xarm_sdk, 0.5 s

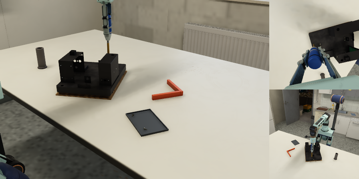R 662 35 215, 0 0 -100, -84 -55 0, 36. Base. Camera -203 -953 514, 66 62 -42, 69 -73 0
arm.set_servo_cartesian([661.7, 34.6, 215.1, -179.8, -0.1, -56.9])
arm.set_gripper_position(220)
base.move(0.0, 0.0, 0.0)

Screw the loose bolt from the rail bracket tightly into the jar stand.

arm.set_servo_cartesian([657.4, 39.9, 194.1, -179.7, -0.1, -56.9])
arm.set_gripper_position(7)
base.move(0.0, -0.2, 0.0)
